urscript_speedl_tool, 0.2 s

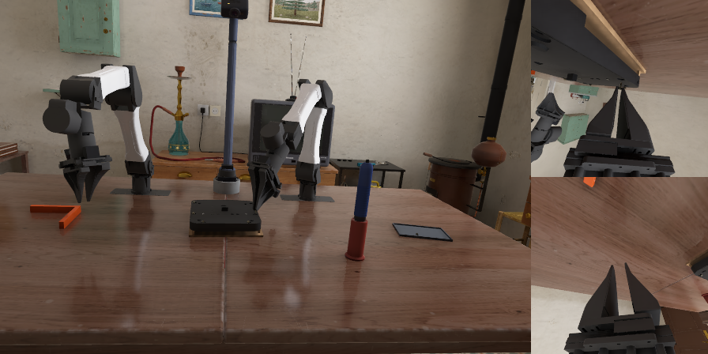R -419 283 852, 21 96 -20, 67 1 75, 18. L -3 325 996, -39 64 -67, 87 0 -50, 6. Camera 386, 2 23 97, 100 -7 0

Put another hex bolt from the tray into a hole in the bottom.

speedl(in_tool([0.000, 0.000, 0.000, 0.00, 0.00, 0.00]), a=5) # right
rq_move(193) # right
speedl(in_tool([0.013, -0.001, 0.010, 0.00, 0.04, -0.02]), a=5) # left
rq_move(237) # left
